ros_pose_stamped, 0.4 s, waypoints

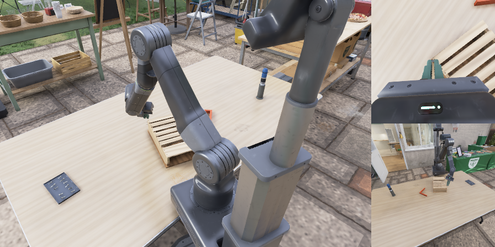R 632 56 881, 37 -30 -88, -59 -81 2, 6. Base. Camera -409 348 1645, 71 -36 -61, -45 -89 0
pose: {position: {x: 0.6322, y: 0.0557, z: 0.8812}, orientation: {x: 0.923, y: -0.296, z: 0.230, w: 0.087}}
gripper: {position: 0.0060}
base: {forward: 0.0000, left: 0.0000, turn_left: 0.000}

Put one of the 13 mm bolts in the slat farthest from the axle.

pose: {position: {x: 0.6329, y: 0.0502, z: 0.8697}, orientation: {x: 0.923, y: -0.295, z: 0.231, w: 0.087}}
gripper: {position: 0.0003}
base: {forward: 0.0000, left: 0.0001, turn_left: 0.000}
